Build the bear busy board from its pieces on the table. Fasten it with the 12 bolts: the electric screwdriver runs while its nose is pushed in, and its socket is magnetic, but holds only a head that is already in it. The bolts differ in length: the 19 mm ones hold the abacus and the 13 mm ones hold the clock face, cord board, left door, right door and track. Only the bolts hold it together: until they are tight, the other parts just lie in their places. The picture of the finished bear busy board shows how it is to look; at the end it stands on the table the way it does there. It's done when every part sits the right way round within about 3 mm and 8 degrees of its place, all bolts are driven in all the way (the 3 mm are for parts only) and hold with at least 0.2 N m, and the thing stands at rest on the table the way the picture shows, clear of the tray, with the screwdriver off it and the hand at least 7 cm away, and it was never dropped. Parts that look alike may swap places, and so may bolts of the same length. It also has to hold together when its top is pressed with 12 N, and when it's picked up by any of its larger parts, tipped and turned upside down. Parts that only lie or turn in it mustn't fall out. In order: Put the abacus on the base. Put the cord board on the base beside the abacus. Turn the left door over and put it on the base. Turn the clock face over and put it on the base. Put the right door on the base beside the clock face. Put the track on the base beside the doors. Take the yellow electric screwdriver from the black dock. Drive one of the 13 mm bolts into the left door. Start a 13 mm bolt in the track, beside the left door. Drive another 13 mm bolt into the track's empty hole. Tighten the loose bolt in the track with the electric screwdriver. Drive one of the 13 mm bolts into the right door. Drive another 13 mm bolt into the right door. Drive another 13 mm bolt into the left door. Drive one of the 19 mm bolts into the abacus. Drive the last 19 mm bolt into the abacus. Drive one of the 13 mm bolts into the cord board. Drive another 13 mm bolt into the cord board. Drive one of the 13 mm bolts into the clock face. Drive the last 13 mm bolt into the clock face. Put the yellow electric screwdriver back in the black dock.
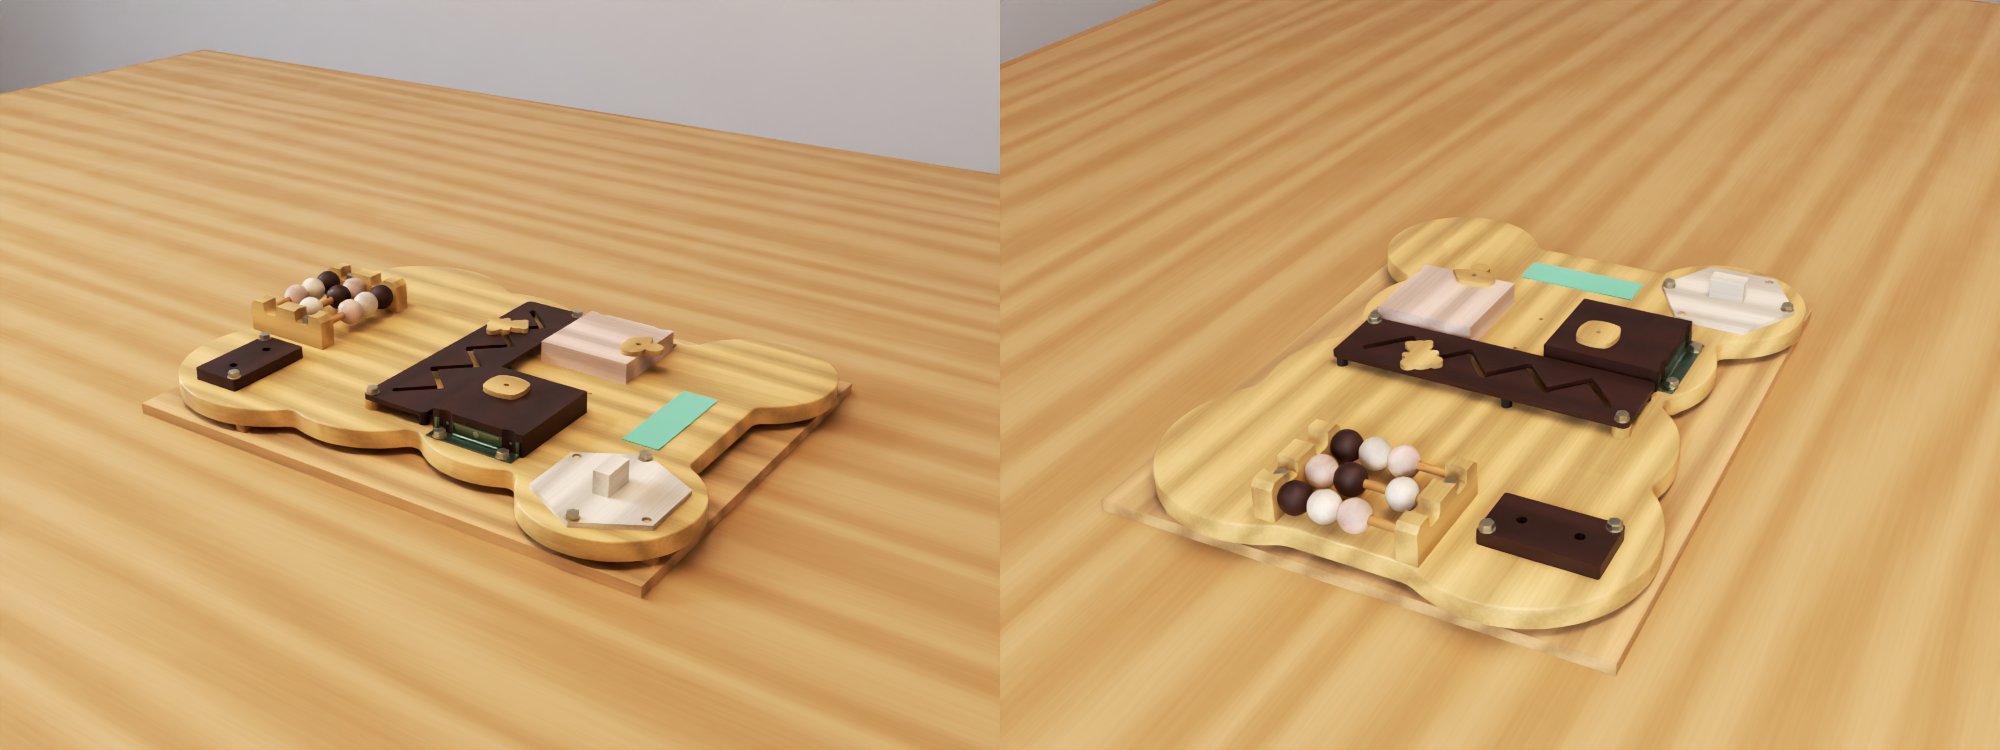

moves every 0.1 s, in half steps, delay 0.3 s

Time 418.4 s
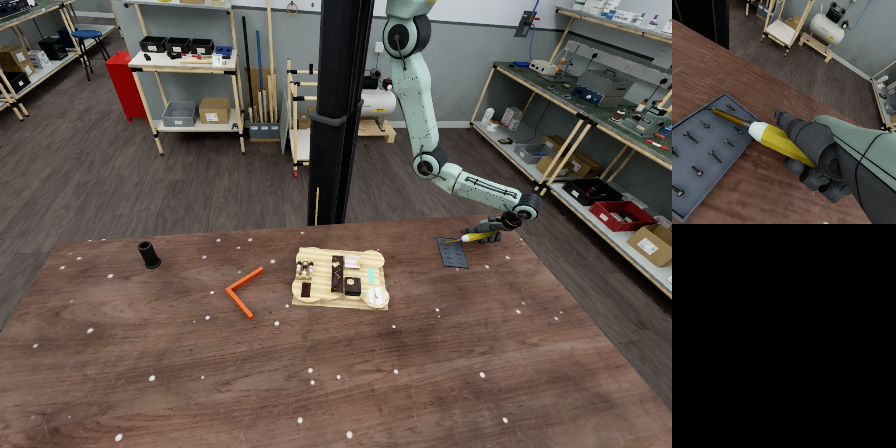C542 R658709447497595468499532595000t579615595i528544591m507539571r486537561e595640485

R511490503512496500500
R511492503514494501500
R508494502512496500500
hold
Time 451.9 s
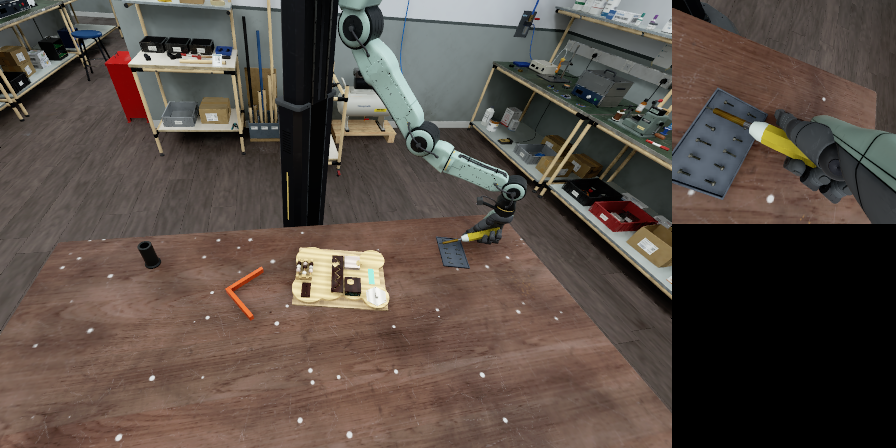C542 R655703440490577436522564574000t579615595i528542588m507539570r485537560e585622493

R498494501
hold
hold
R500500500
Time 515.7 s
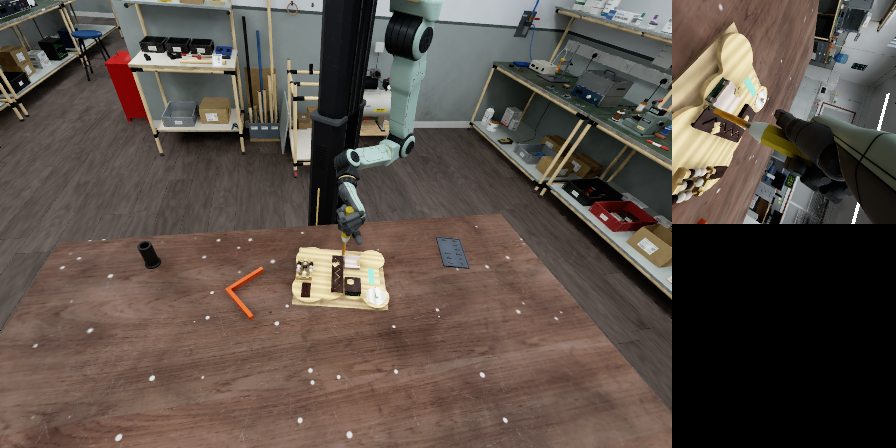C542 R511666412442540429580510440000t580615595i528541586m506539569r484537560e575648532

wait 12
R500502500
R499500498
hold
hold
hold
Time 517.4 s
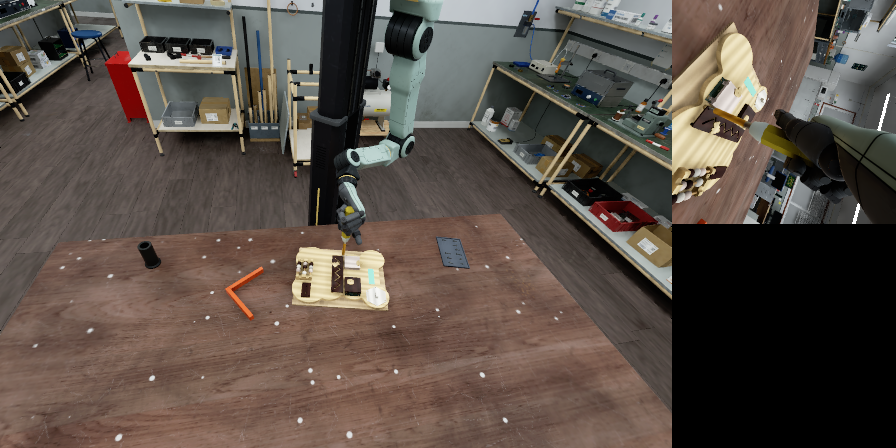C542 R510666412442540429580510441000t580615595i528541586m506539569r484537560e575648532

R498502501
R496502502
R495502503
R495502503
R496502502
hold
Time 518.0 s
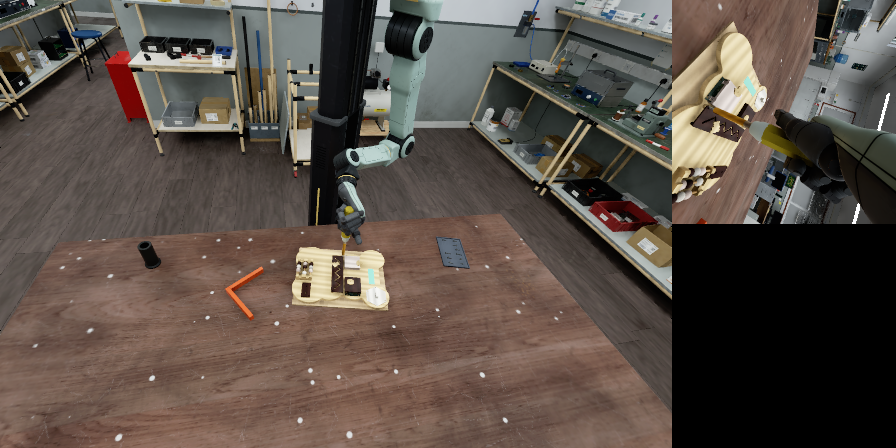C542 R510666412442540429580510441000t580615595i528541586m507539569r484537560e575648531

R503500501
R504500500
R504500500
R503500501500500500500
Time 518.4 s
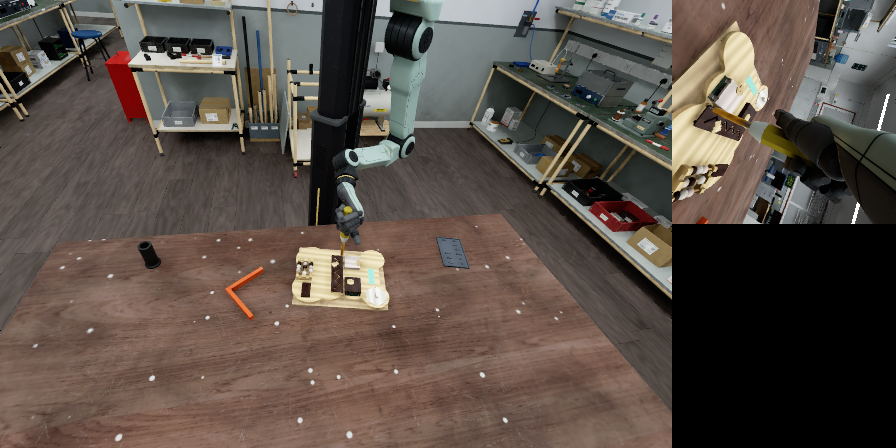C542 R509667412442539429580510441000t580615595i528541586m507539569r484537560e576648531

hold
hold
hold
hold
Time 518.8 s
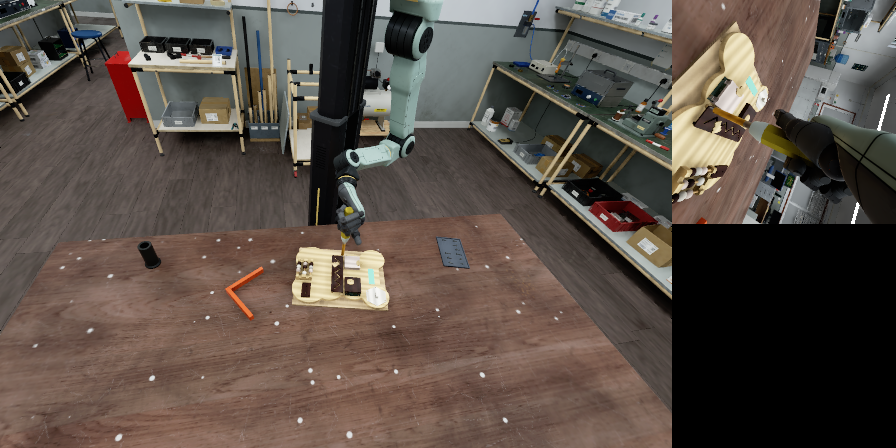C542 R510667412442539429580510441000t580615595i528541586m507539569r484537560e576648532

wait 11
R500502500
R502504499
hold
R500502500
R500504500
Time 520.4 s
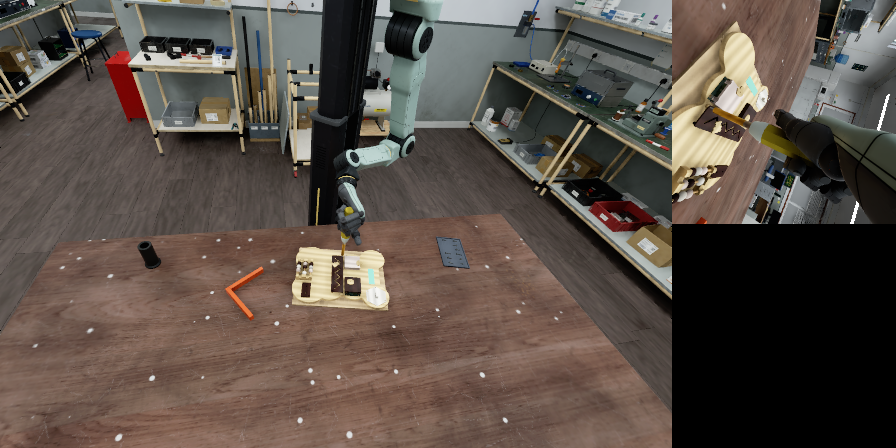C542 R510667412442539429580510441000t580615595i528541586m507539569r484537560e576648532

R500504500
hold
R503504501
R504504503
R505504504
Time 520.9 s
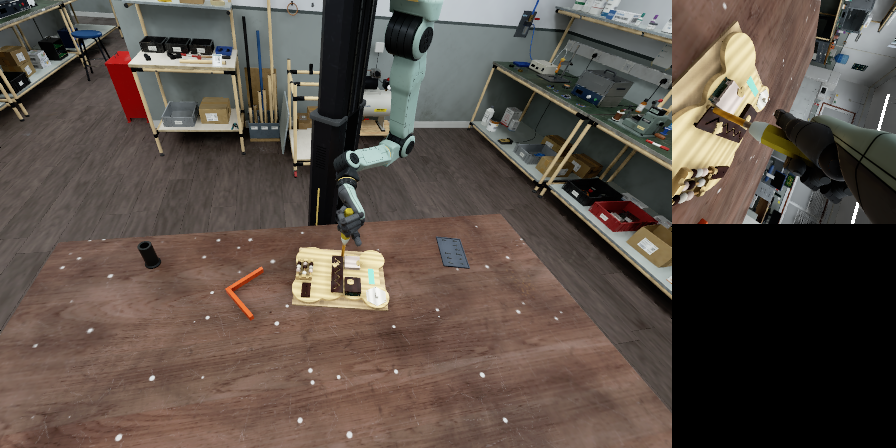C542 R510668412442539429580510441000t580615595i528541586m507539569r484537560e575648532

hold
hold
R503504501
hold
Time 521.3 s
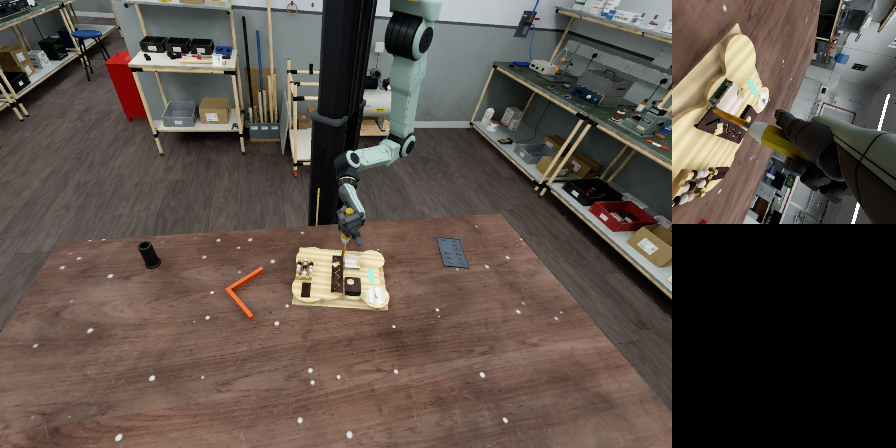C542 R511668413442539429580510441000t580615595i528541586m507539569r484537560e576648532

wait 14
R502502499
R501502497
hold
R497502499
R495502498
hold
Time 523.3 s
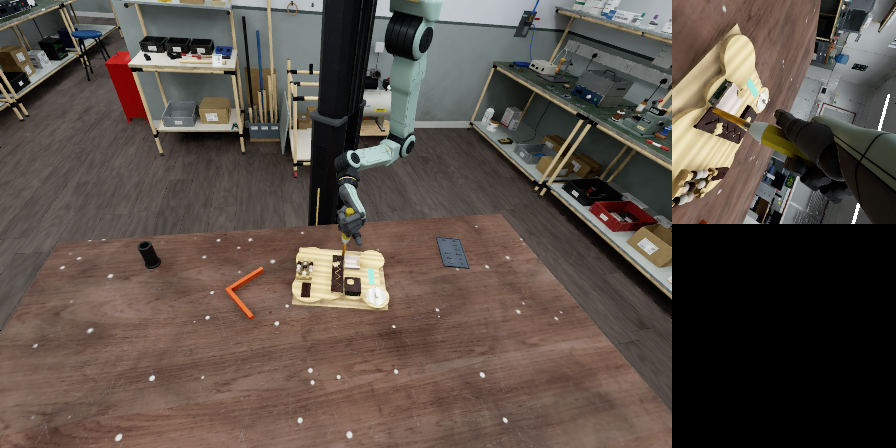C542 R511668412442539429580510441000t580615595i528541586m507539569r484537560e576648532

R496502500
R496502500
hold
hold
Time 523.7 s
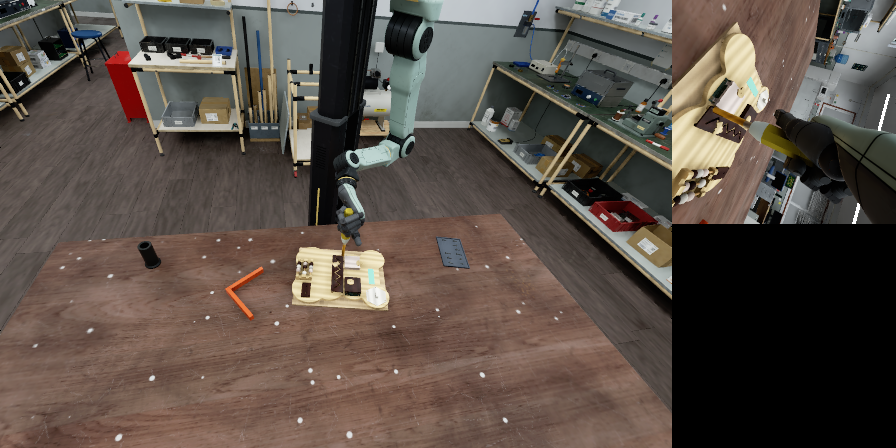C542 R510668412442540429580510441000t580615595i528541586m507539569r484537560e575648532

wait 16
R500502500
R504504498
R504506498
R502508499
R499510498i500500497
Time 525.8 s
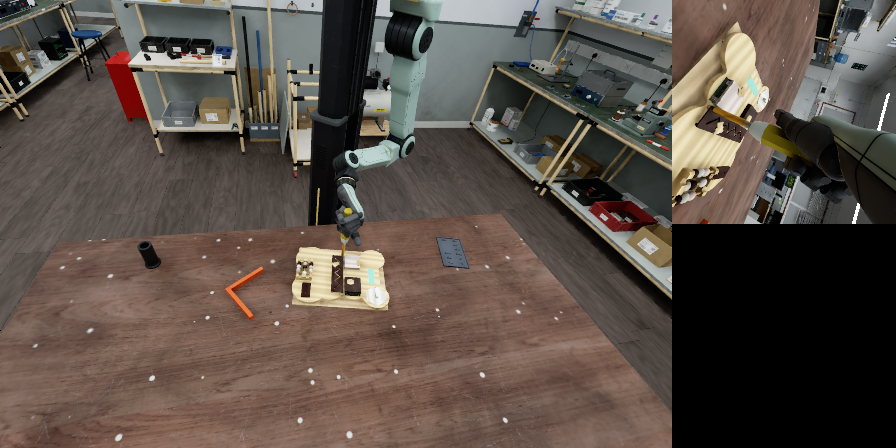C542 R510668412442540429580510440000t580615595i528541586m507539569r484537560e575648532

R499510498
hold
R499508498
hold
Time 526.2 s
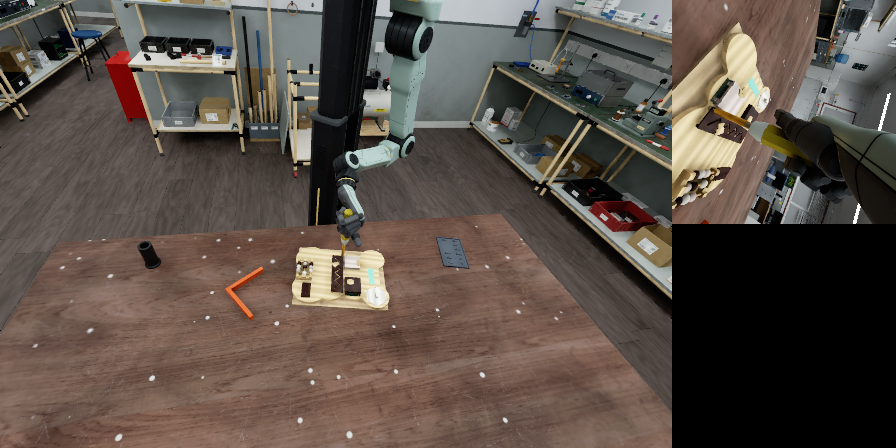C542 R510669412442540429580510441000t580615595i528541586m506539569r484537560e575648531

hold
R502508499
hold
hold
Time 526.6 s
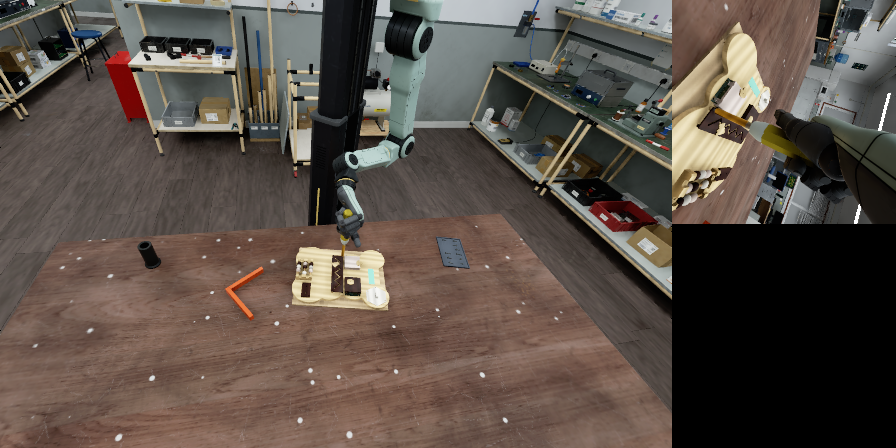C542 R510669412442540429580510441000t580615595i528541586m506539569r484537560e575648531

hold
R502508499
hold
hold
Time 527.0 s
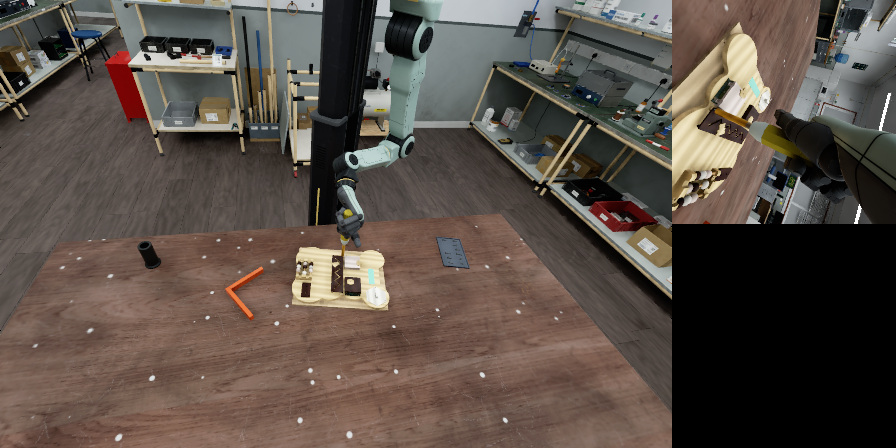C542 R510669412442540429580510441000t580615595i528541586m506539569r484537560e575648531

hold
hold
R501508502
R503504501499496503500
